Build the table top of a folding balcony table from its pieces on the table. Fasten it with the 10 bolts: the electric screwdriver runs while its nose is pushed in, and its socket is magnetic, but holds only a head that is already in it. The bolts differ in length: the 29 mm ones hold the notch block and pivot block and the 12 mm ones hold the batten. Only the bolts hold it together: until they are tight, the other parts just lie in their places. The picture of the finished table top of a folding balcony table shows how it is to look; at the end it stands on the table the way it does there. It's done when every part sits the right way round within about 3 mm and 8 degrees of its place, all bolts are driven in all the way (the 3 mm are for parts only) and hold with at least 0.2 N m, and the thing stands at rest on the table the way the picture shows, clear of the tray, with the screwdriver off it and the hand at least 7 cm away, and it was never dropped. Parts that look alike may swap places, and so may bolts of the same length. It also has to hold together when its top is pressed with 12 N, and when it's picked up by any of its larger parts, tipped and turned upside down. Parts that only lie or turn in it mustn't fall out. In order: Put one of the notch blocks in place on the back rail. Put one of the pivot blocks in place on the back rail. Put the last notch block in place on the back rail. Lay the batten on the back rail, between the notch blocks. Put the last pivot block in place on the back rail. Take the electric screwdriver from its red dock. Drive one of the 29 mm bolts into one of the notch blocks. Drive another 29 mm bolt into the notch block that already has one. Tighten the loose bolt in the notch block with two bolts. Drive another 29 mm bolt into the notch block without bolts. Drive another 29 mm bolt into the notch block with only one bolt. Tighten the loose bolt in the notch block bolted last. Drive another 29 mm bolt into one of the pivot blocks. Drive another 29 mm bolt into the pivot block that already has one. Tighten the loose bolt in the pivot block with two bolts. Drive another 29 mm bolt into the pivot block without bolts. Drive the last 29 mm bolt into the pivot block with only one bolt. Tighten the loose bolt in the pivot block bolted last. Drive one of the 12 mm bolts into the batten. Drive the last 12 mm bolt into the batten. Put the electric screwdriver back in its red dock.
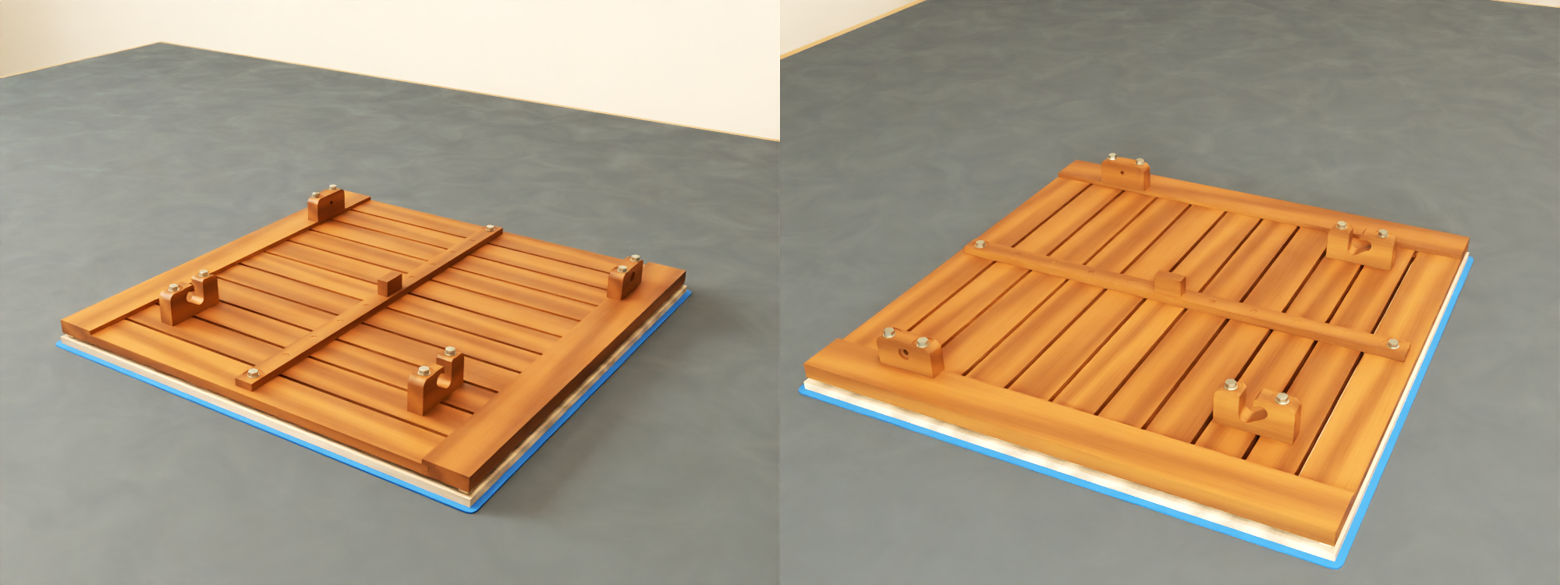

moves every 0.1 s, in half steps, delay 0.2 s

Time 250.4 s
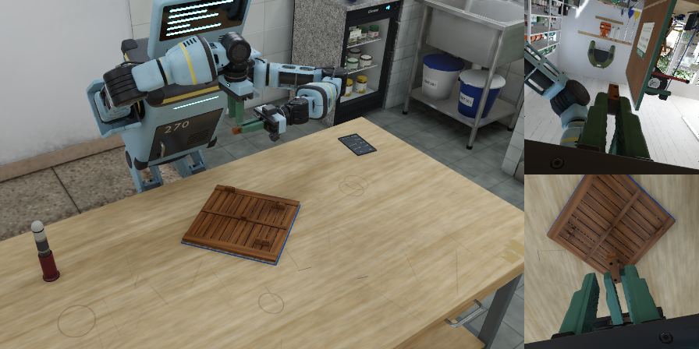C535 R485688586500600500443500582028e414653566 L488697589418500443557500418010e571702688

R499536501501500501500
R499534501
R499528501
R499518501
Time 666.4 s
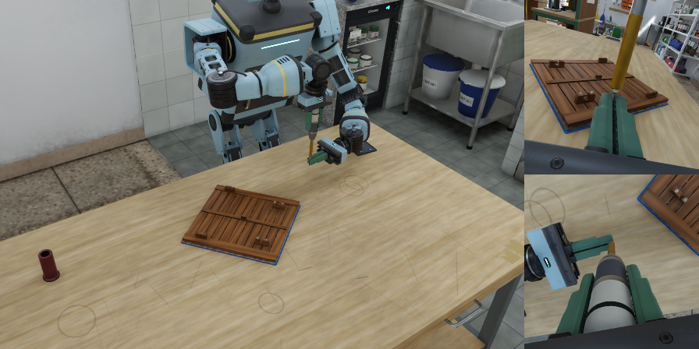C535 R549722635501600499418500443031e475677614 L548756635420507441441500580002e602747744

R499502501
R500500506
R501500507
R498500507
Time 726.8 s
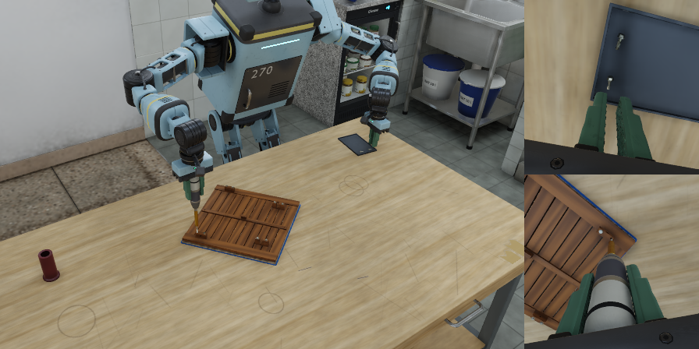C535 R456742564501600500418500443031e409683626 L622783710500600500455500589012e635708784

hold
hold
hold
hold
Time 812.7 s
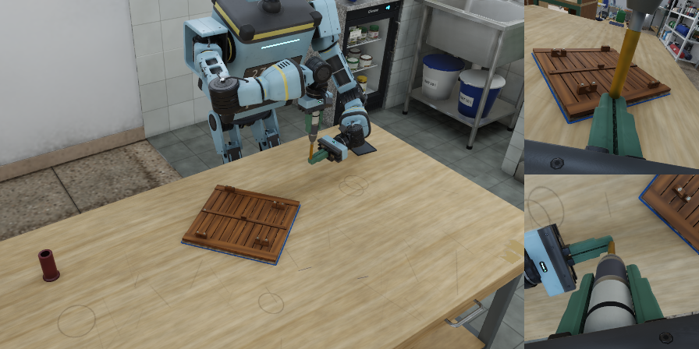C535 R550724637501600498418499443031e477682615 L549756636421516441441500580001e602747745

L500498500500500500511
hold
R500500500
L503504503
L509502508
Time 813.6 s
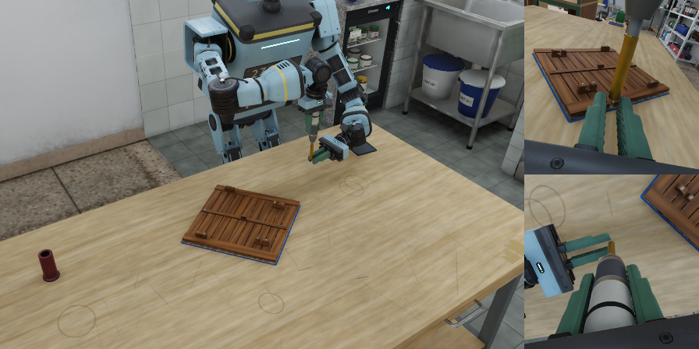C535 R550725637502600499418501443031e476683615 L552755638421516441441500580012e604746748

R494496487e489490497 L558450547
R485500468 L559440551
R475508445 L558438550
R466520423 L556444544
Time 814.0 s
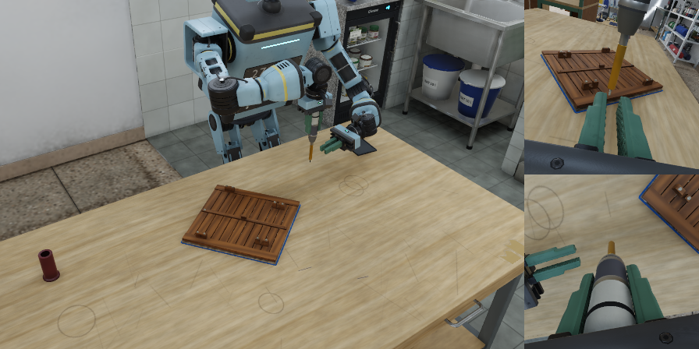C535 R549725635501600499418500443031e474681614 L564746647421516441440500580012e614741758

R461528411 L546456534
R458528406 L533470522
R459524403 L519482512
R459522403 L507492505
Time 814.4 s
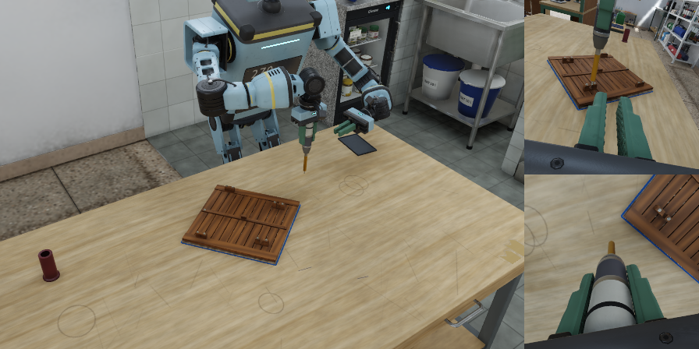C535 R540730616501600499418500443031e463684613 L576735657421516441440500580012e620736765

R460524404
R459524403
R460524407
R465530419
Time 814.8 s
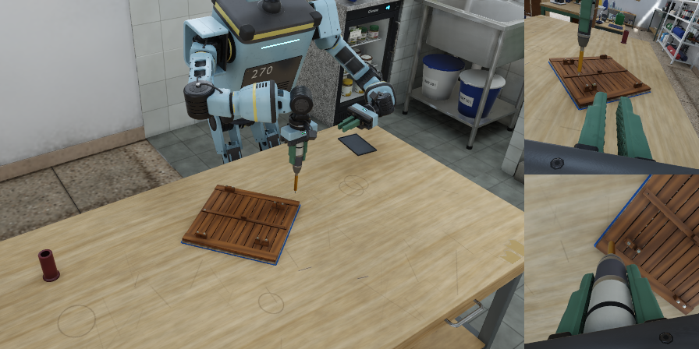C535 R531736594501600499418501443031e456686612 L577734657421516441441500580012e620735766

R472534436
R484538458
R490536477
R498526491
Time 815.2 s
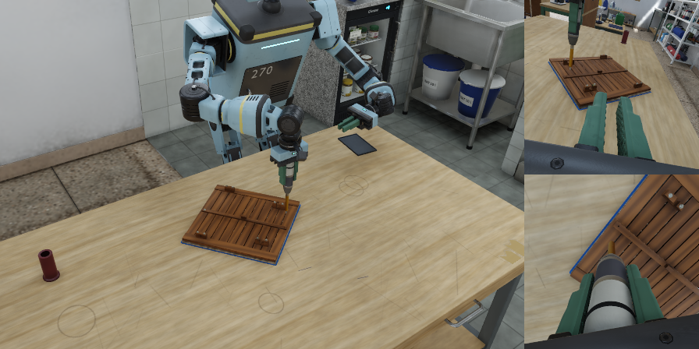C535 R526742581501600499418501443031e454689613 L577734657421516441441500580012e620735766

R499514499
hold
hold
hold
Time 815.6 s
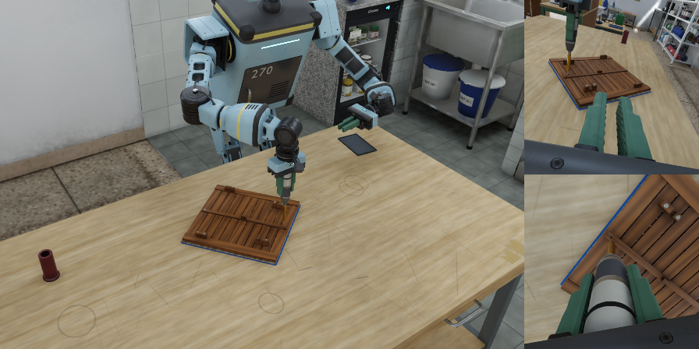C535 R525748579501600499418500443031e454690613 L577734657421516441441500580012e620735766

R500498500
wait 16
R501500499
R504502496
R503506495
R503506495
R502504496
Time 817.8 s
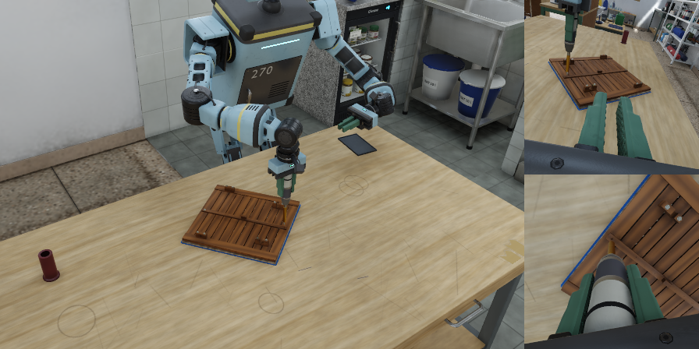C535 R525749578501600499418500443031e455691613 L577734657421516441441500580012e620735766

R501502499
R500504500
R500504500
R500504500
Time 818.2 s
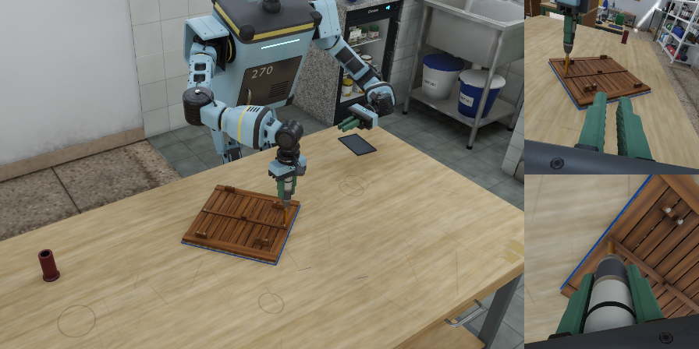C535 R526750577501600499418500443031e456691613 L577734657421516441441500580012e620735766

R500504500
R500504500
R500504500
hold
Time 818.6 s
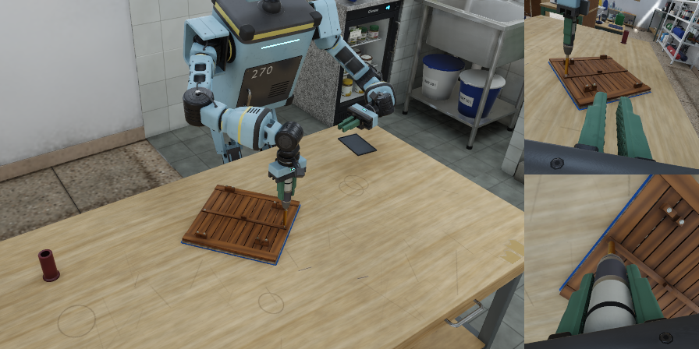C535 R526751577501600499418500443031e456692613 L577734657421516441441500580012e620735766

R499502501
R499502501
R499502499
R499502499
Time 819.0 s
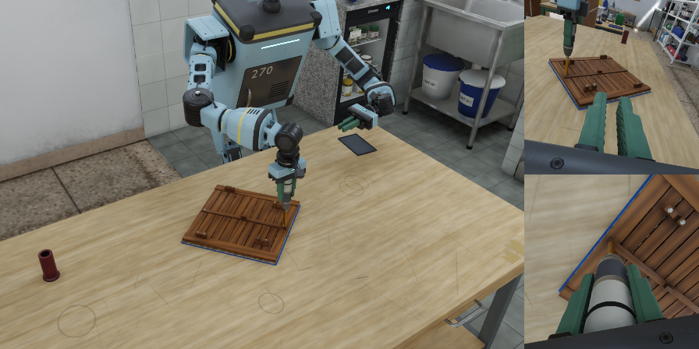C535 R525752578501600499418500443031e456692613 L577734657421516441441500580012e620735766

R500502500
R500498500
hold
hold
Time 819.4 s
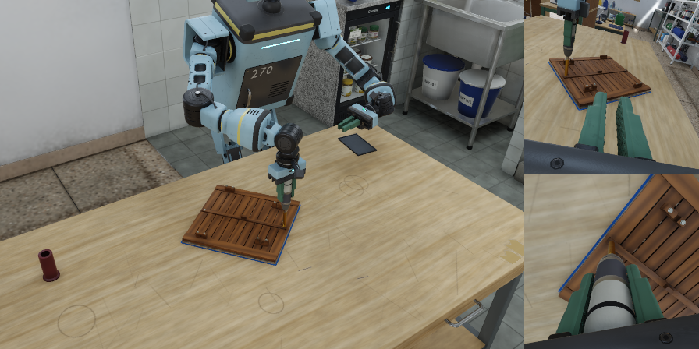C535 R525752577501600499418500443031e456692613 L577734657421516441441500580012e620735766

hold
hold
hold
hold
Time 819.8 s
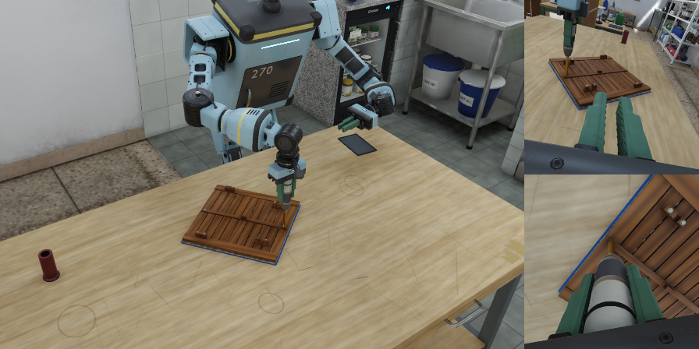C535 R525752577501600499418501443031e456692613 L577734657421516441441500580012e620735766

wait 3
R500500500
R501504501
R500508503
R499514501
R497514500
hold
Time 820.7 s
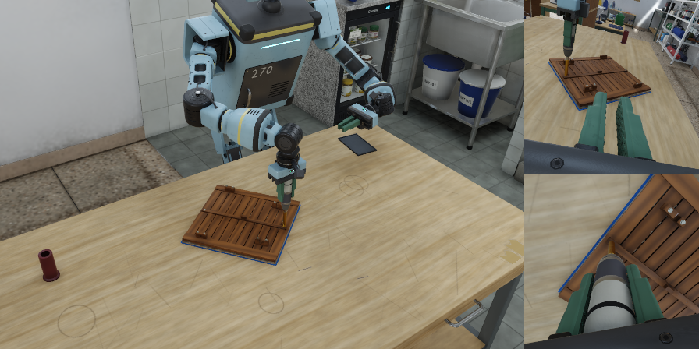C535 R525753578501600498418500443031e456693613 L577734657421516441441500580012e620735766

R499510501
hold
R500510500
hold
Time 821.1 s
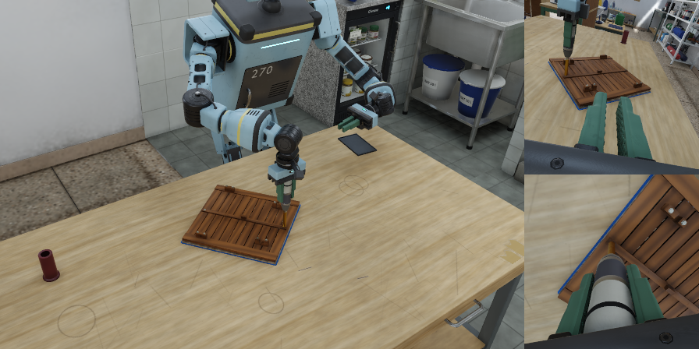C535 R525753577501600499418500443031e456693613 L576734657421516441441500580012e620735766

hold
hold
hold
hold
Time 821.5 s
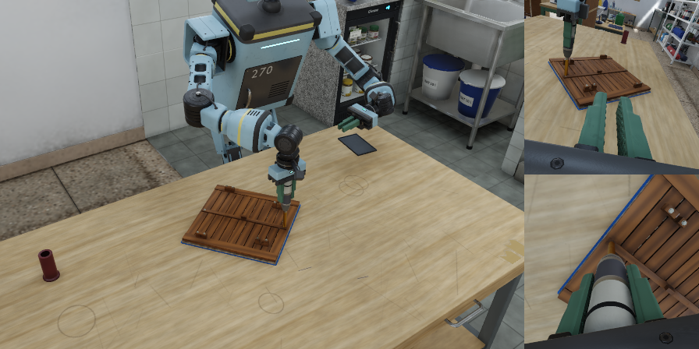C535 R526753577501600499418500443031e456693613 L576734657421516441441500580012e620735766

hold
hold
hold
hold
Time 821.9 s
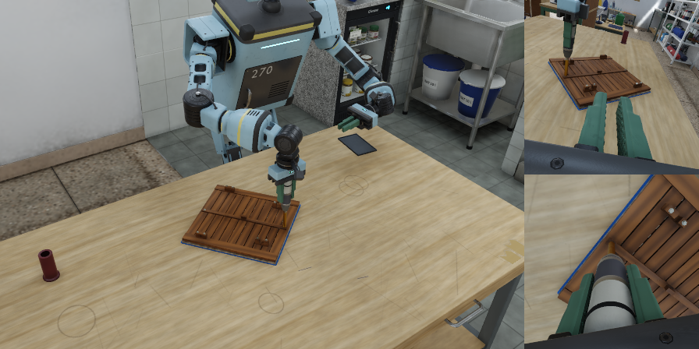C535 R525753577501600499418500443031e456693613 L576734657421516441441500580012e620735766

hold
hold
hold
hold
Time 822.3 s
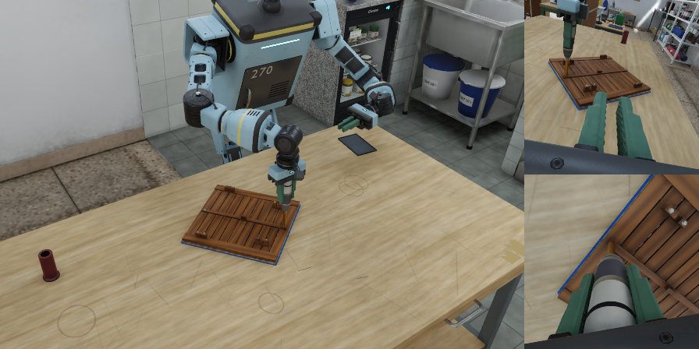C535 R525753577501600499418500443031e456693613 L576734657421516441441500580012e620735766

R500510500
R500512500
R501512501
hold
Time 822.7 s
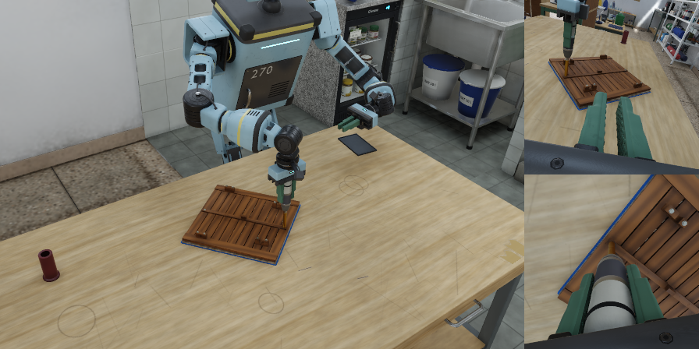C535 R525754577501600499418501443031e456693613 L576733657421516441441500580012e620735766

hold
hold
hold
R499510501
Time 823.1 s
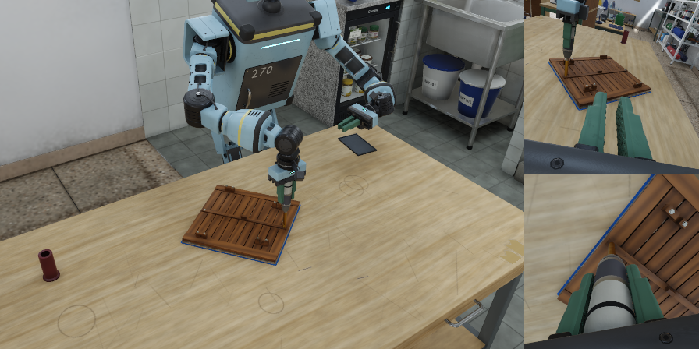C535 R526754577501600498418500443031e456693613 L576734657421516441441500580012e620735766

hold
hold
R501500501
hold
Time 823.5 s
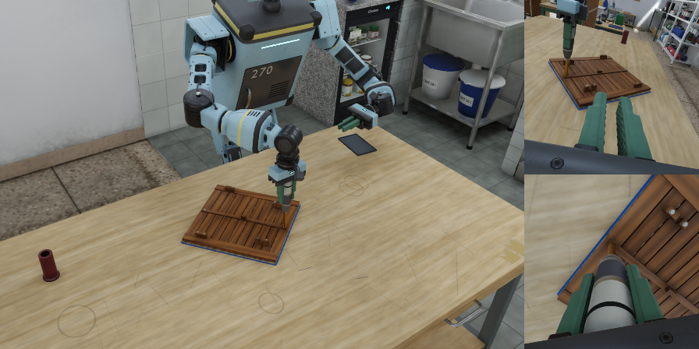C535 R526754577502600498418500443031e456693613 L576734657421516441441500580012e620735766

hold
R499504501500500500500
hold
hold
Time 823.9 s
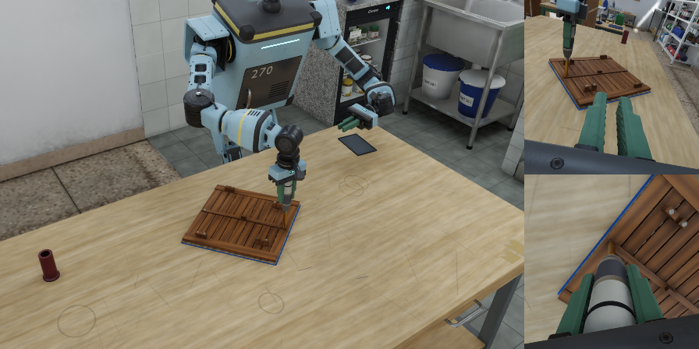C535 R526753577501600498418500443031e456693613 L577734657421516441441500580012e620735766

hold
hold
hold
hold
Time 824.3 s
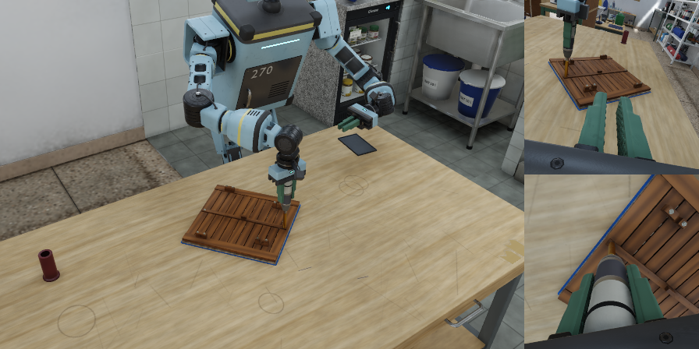C535 R526753577501600498418500443031e456693613 L577733657421516441441500580012e620735766

R499510501
R499514501
R499514501
R499512501
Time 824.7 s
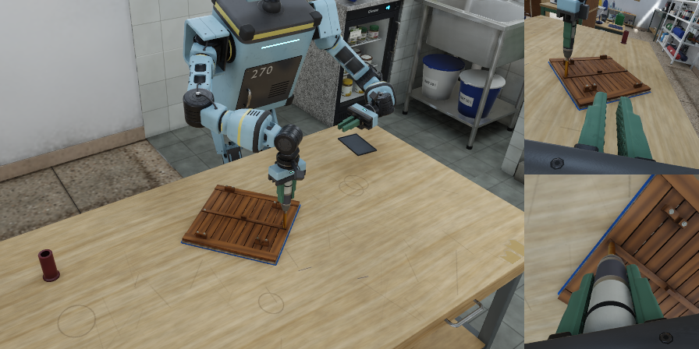C535 R526754577502600498418500443031e456693613 L577733657421516441441500580012e620735766

hold
hold
hold
hold
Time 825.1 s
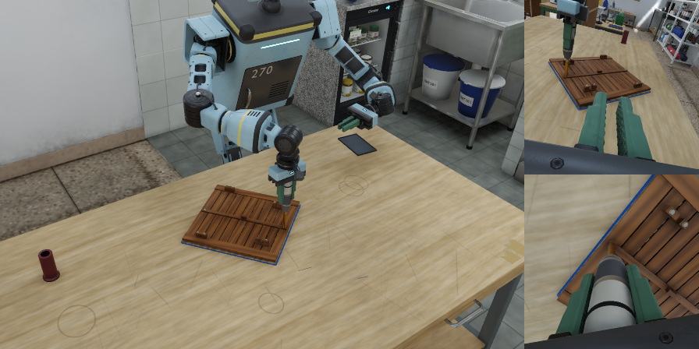C535 R526754577502600498418500443031e456693613 L577734657421516441441500580012e620735766

hold
hold
hold
hold
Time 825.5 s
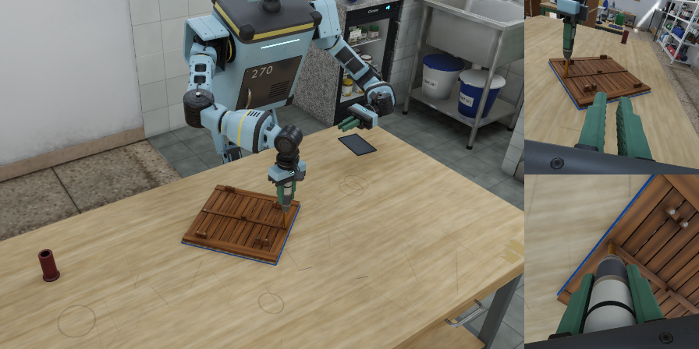C535 R526754577501600498418500443031e456693613 L577734657421516441441500580012e620735766

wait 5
R499508501
R500504500
R501500501
R501496501
R501494501
R501490501
R501486501
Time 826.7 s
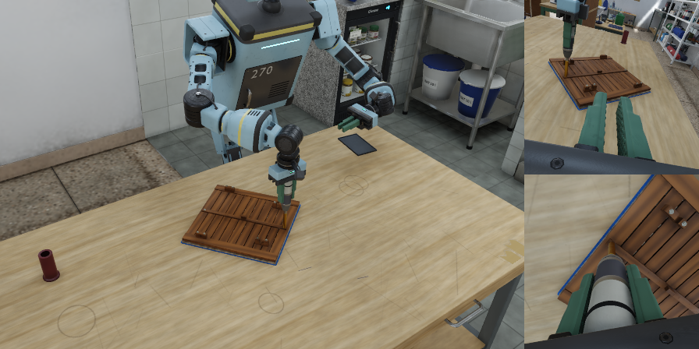C535 R526753577501600498418500443031e456693613 L577734657421516441441500580012e620735766

R501484501
R499492501
hold
hold
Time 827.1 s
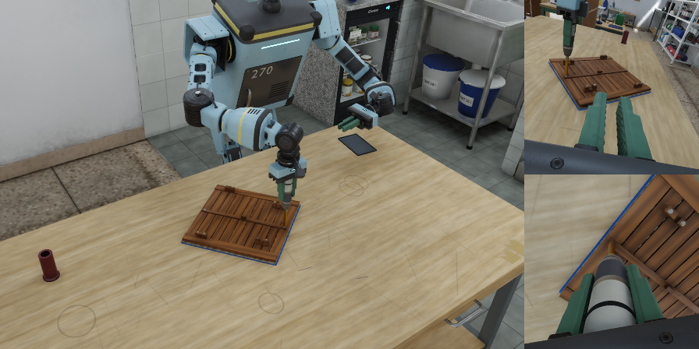C535 R526751578501600498418500443031e456692613 L577733657421516441441500580012e620735766

R500498500
hold
hold
hold
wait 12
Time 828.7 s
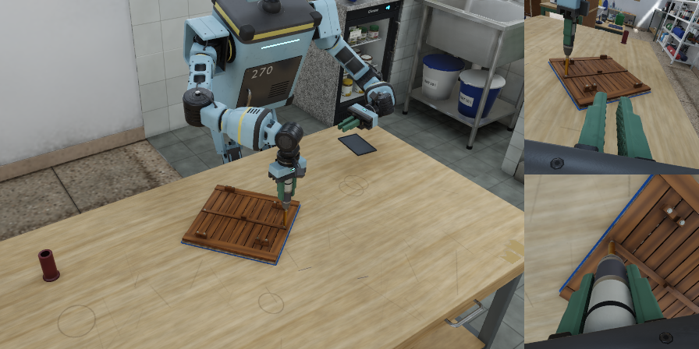C535 R526751577501600498418500443031e456692613 L577734657421516441441500580012e620735766

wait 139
R499492501
R499484501
R494470500
R490456498
R476442497
R461438495
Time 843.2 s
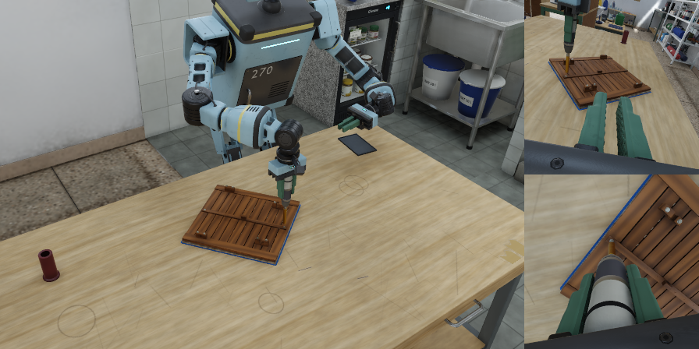C535 R525747577501600498418500443031e454689613 L577734657421516441441500580012e620735766

R437448492
R414464491
R400482490
R397490490503500500500
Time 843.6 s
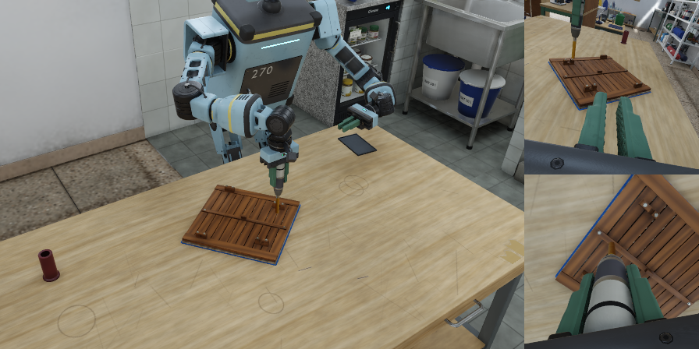C535 R514735576501600498418500443031e442685613 L577734657421516441441500580012e620735766

R398492492
R401488495
R403486493
R401486489
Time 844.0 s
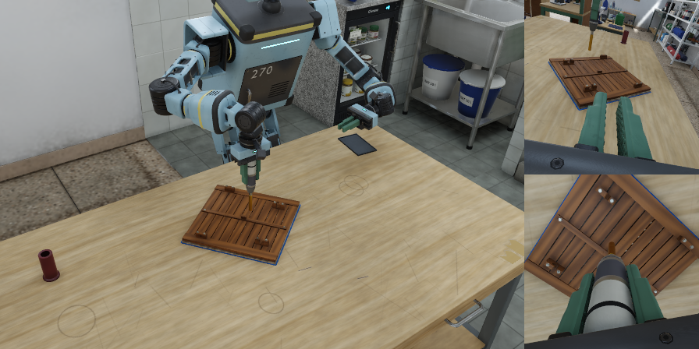C535 R492733574501600499418501443031e425684618 L577734657421516441441500580012e620735766

R399488486
R396490486
R393492486
R392494487
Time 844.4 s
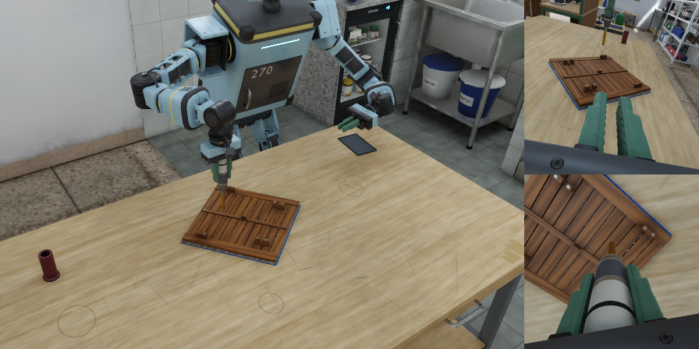C535 R467731571501600499418501443031e411682625 L577734657421516441441500580012e620735766

R393494488
R396494491
R397490490
R399488489
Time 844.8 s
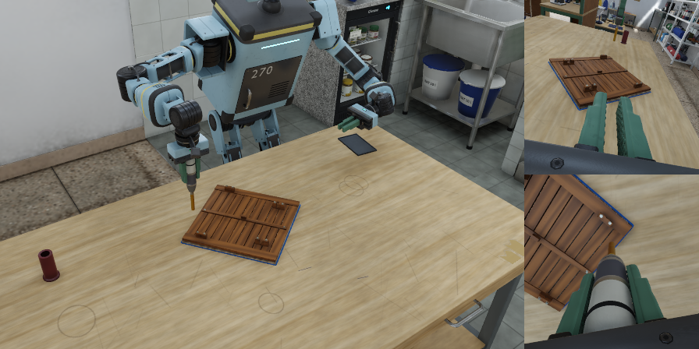C535 R447730568502600499418501443031e400680633 L577734657421516441441500580012e620735766

R401488489
R400488490
R397490490
R397494490
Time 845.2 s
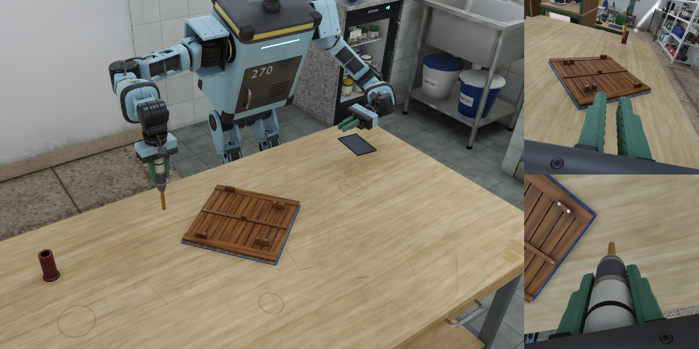C535 R425728566502600499418501443031e394678639 L577734657421516441441500580012e620735766

R399494489
R400490487
R406490485
R412492485
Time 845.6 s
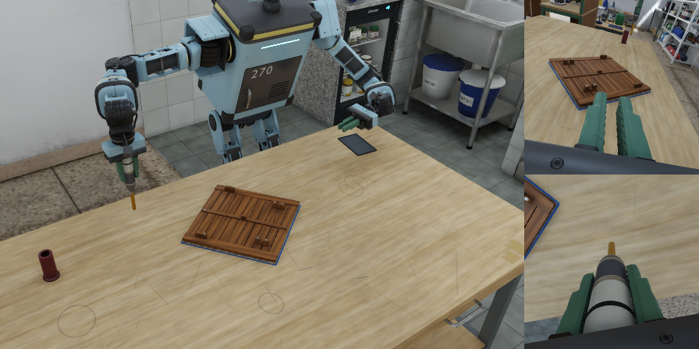C535 R403726563502600499418501443031e392678641 L576734657421516441441500580012e620735766

R433492491
R458494495
R479494497
hold
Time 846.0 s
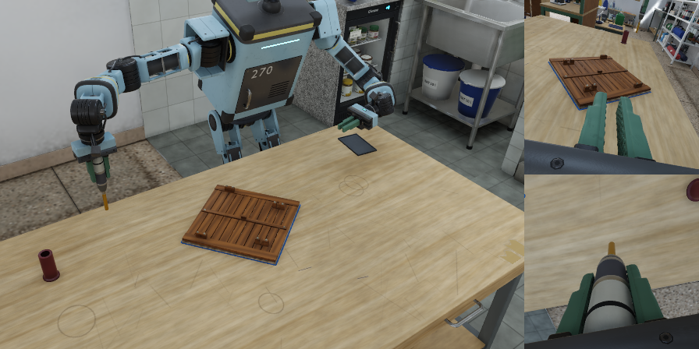C535 R386725561502600499418501443031e395678638 L576734657421516441441500580012e620735766

hold
hold
hold
hold
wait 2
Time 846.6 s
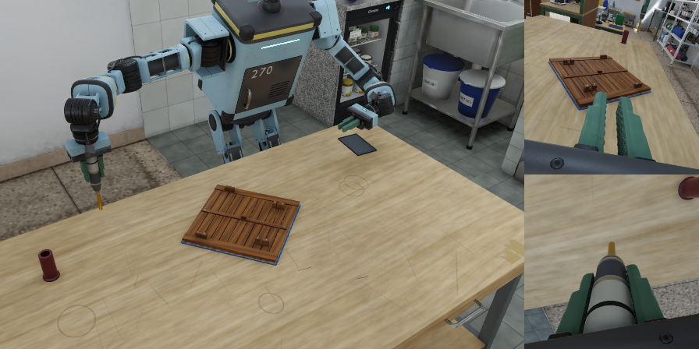C535 R384725561501600499418500443031e395678638 L577734657421516441441500580012e620735766

B501498500
B502493500
B503487500
B505482500
B506477500
B507473501
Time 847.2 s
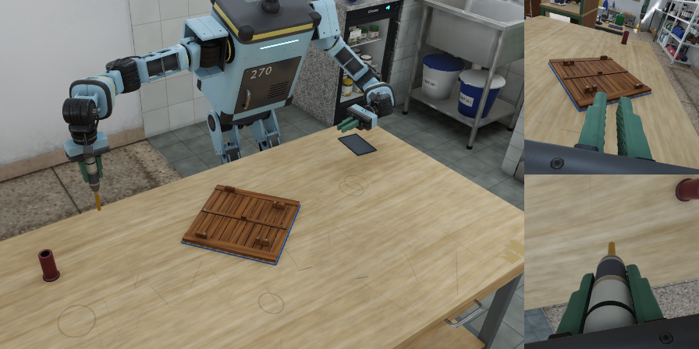C535 R382724558501600499418500443031e392678634 L574734654421516441441500580012e617735762

B509470501
B510467500
B510465500
B509464501
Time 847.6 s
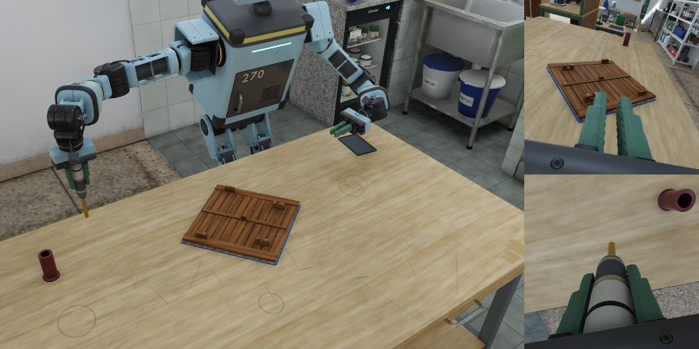C535 R374725548501600499418500443031e383678623 L566733645421516441440500580012e608735752

B509464501
B510465500
B510467500
B508469500
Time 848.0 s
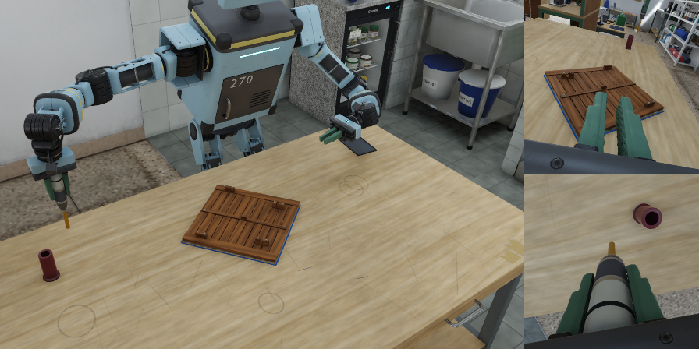C535 R363725536501600499418500443031e373678611 L555733633421516441440500580012e598735740

B507473501
B506478501
B505482500
R504496502 B504487500
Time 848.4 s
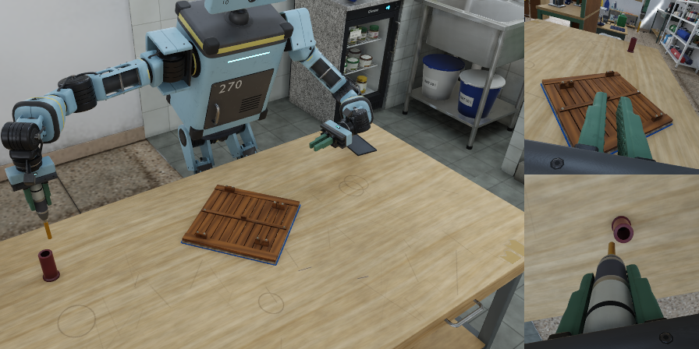C535 R354725524501600499418501443031e365678601 L546733622421516441440500580012e590735731

B502493500
hold
hold
hold
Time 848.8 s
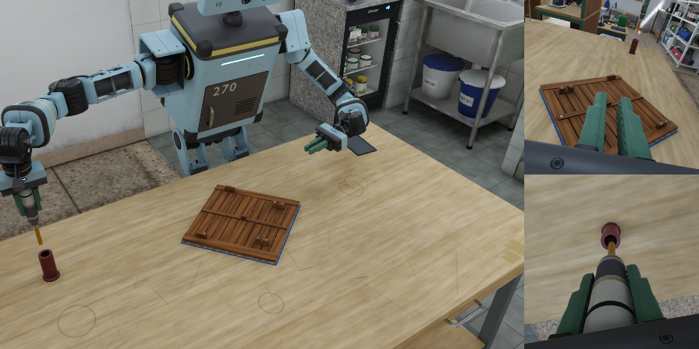C535 R352725521501600499418501443031e362678599 L543734618421516441440500580012e587735728

hold
hold
hold
hold
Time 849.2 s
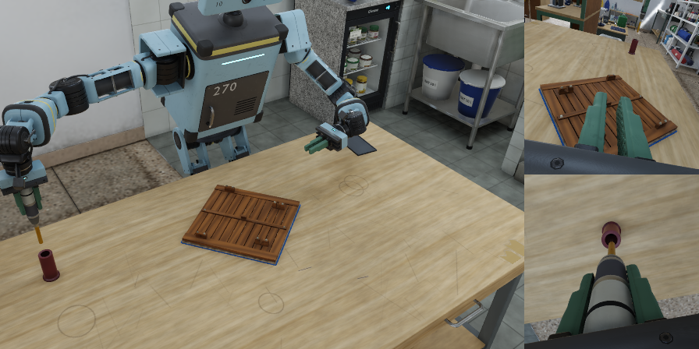C535 R352725522501600499418500443031e362678599 L544734619421516441440500580012e587735728

hold
hold
hold
hold
hold
